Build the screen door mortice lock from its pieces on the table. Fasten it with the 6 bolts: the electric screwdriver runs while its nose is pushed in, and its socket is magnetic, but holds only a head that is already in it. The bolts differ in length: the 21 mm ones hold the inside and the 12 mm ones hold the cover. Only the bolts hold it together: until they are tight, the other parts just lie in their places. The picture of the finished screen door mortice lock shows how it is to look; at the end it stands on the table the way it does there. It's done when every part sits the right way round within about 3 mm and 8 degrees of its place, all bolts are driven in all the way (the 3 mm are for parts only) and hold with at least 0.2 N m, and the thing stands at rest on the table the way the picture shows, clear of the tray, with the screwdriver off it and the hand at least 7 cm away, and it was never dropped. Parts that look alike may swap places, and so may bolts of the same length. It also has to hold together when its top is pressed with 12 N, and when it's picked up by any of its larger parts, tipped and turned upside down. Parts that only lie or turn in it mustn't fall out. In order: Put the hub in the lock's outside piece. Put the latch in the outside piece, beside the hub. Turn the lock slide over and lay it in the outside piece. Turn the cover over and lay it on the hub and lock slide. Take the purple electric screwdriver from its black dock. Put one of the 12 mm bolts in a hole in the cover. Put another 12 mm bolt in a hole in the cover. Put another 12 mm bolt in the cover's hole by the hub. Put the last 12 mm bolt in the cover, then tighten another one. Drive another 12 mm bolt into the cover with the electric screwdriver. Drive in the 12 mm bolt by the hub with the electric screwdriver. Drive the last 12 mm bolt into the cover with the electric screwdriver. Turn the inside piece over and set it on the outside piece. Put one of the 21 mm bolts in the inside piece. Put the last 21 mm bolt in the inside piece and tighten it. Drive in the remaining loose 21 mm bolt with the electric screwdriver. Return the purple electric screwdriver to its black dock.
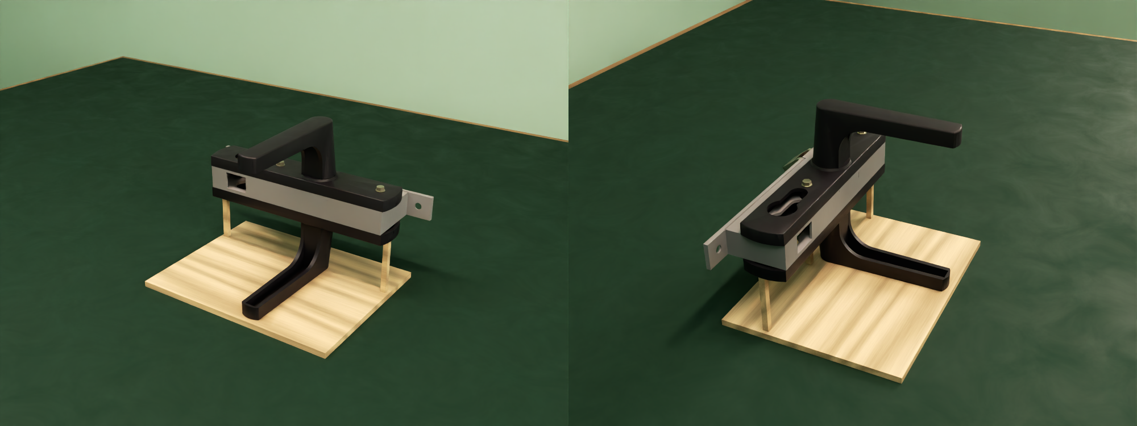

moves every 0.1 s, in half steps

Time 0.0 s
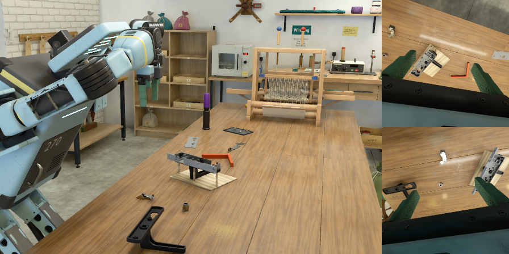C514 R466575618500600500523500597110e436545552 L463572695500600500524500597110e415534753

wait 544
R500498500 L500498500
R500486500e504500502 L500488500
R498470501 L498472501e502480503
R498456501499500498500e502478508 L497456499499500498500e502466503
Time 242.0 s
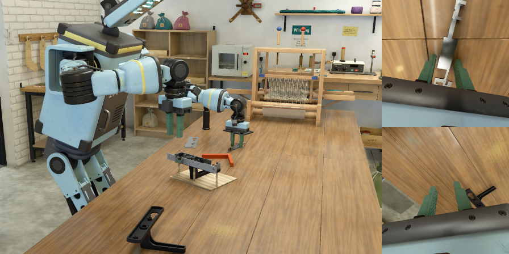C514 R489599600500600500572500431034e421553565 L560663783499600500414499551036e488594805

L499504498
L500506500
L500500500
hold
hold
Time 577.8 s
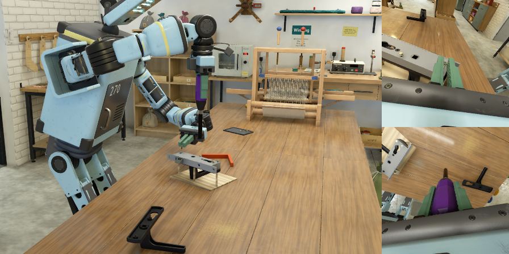C514 R510565593500600500528500404034e438533576 L493631679456522413411500545009e470618789

hold
hold
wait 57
L500504500
L500508500
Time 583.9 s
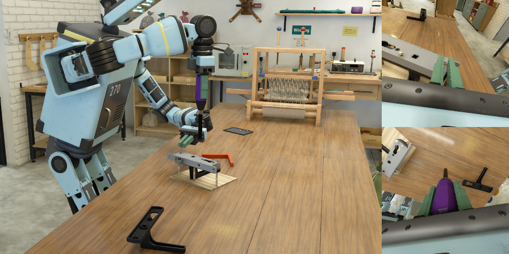C514 R510565593500600500528500404034e438533576 L493631679456522413411500545009e470618789

L500510500
L501508502
L501506502
L500506500
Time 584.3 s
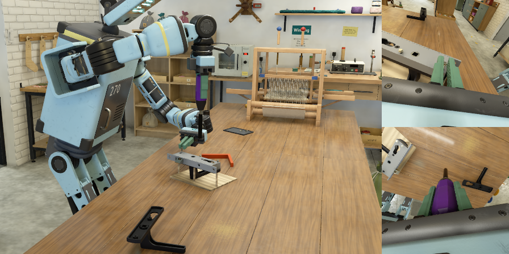C514 R510565593500600500528500404034e438533576 L493633679456522413411500545009e470619788

L498506501
L498504501
L500506500
L500508500
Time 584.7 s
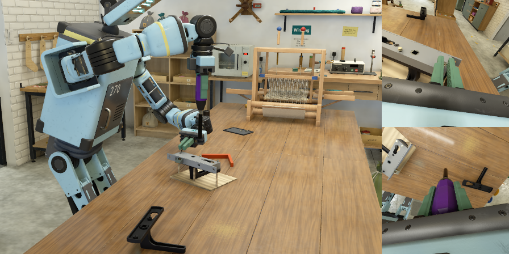C514 R510565593500600500528500404034e438533576 L493634679456522413411500545009e470619788

L500508500
L500508500
L500508500
L500508500
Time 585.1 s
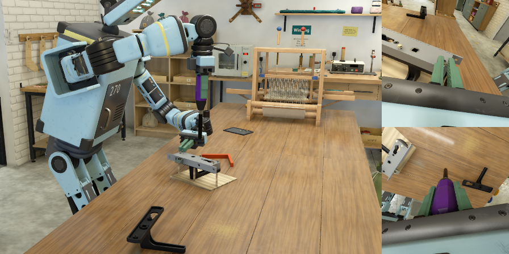C514 R510565593500600500528500404034e438533576 L493635679456522413411500545009e469619788

L500500500
hold
hold
hold
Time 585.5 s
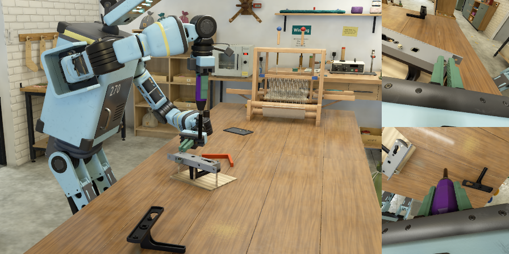C514 R510565593500600500528500404034e438533576 L493635679456522413411500545009e469619788

hold
hold
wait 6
L500500500499500498514
L500500500499500498509
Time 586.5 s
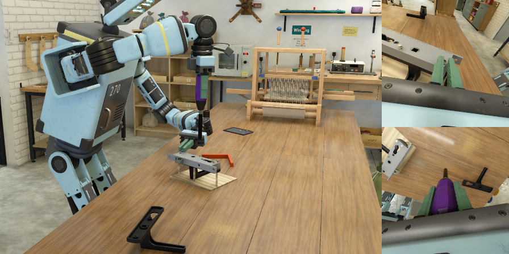C514 R510565593500600500528500404034e438533576 L493635679456522413411500545009e469619788

hold
hold
hold
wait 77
R501502506 L500496504
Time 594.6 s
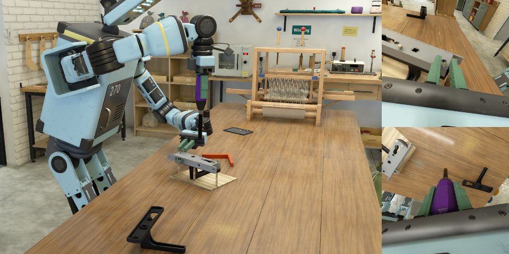C514 R510565593500600500528500404034e438533576 L493635679456522413411500545018e469619788

R505508516 L502490508
R507518531 L508480514503500501500
R512528547 L512470521503498501500
R515538561 L520462534507494500500
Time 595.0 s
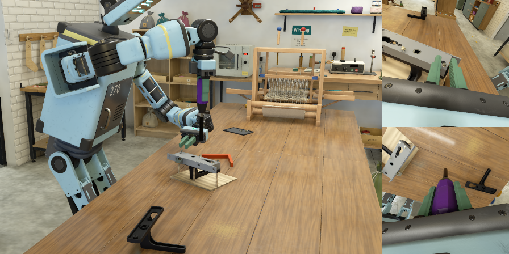C514 R512569599500600500528500404034e441534577 L494631682457523413410500544018e471618791

R518546573 L531458549516488500500
R521548578 L546456561522480498500
R521550578 L555464569530474499500
R519550579 L561470575534468498500
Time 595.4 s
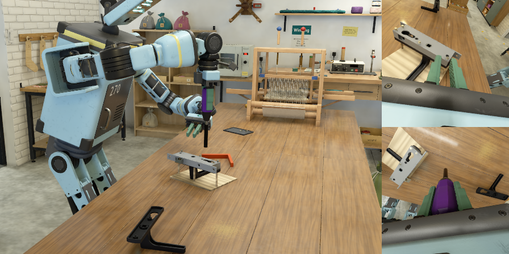C514 R516580615500600500528500404034e448538581 L503623695469538413405494531018e474609804

R520548581 L565470578536464497500
R522548580e542512535 L565470578536462497500
R524548579 L566470579536460497500
R521546571 L567468581535460496500
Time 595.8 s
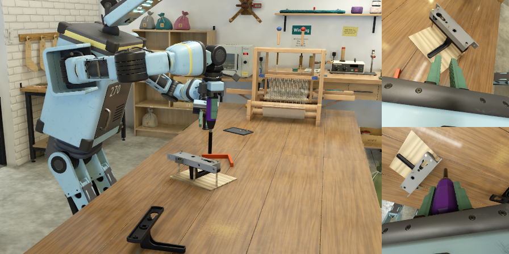C514 R521591632500600500528500404034e457542589 L517617711494561421400492501018e478596817

R516538562 L569464585532458495500
R512530547 L567468586530458496500
R506520529 L565468585529458494500
R505508516 L565468585529456490500
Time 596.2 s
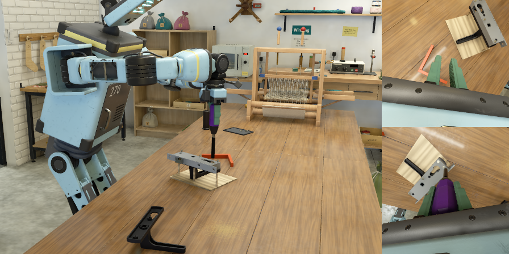C514 R524598643500600500528500404034e463545595 L532610730519577439405499469018e479584825

R502504508 L563466586526454489500
R500500504 L564466588526454489500
L566466587525454487500
L560468581521458488500
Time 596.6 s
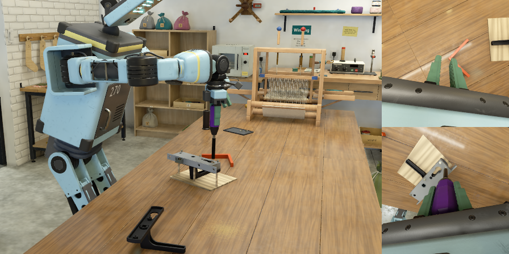C514 R524599644500600500528500404034e464545596 L546602748543584465421516440018e480577828

L551472570516464488500
L539478554514472489500
L525484534509482492500
L514492520505490497500
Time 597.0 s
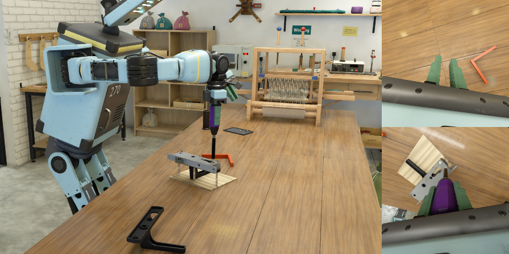C514 R524599644500600500528500404034e464545596 L555597760554582484437527427018e481575828

L506496510503494498500
L503498505
hold
hold
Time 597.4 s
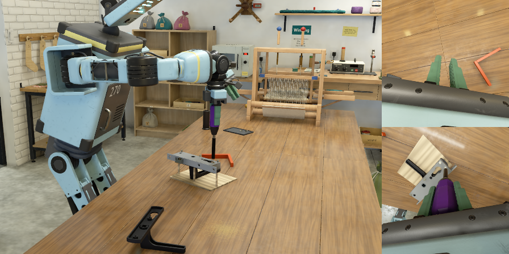C514 R524599644500600500528500404034e464545596 L556597762555582487439529426018e481574828

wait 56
R500500500
R500504500
R500506500499500498500
R500506500
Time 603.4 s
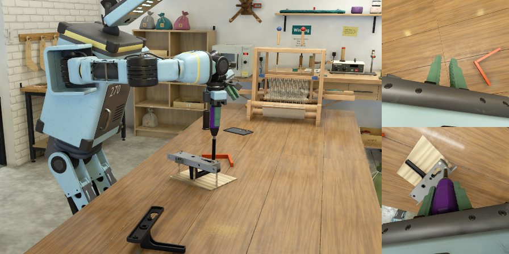C514 R524600644501600500528500404034e464546596 L556597762555582487439529426018e481574828

R500506500
R500504500502500499500
R500502500
hold
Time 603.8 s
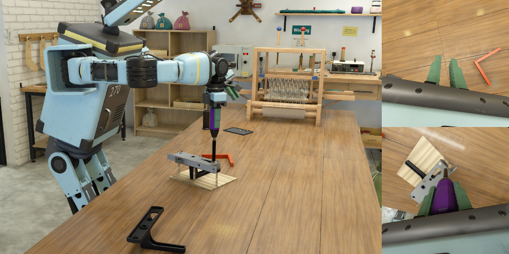C514 R524602644501600501528500404034e463546596 L556597762555582487439529426018e481574828

hold
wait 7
R500502500
R500504500
R500506500
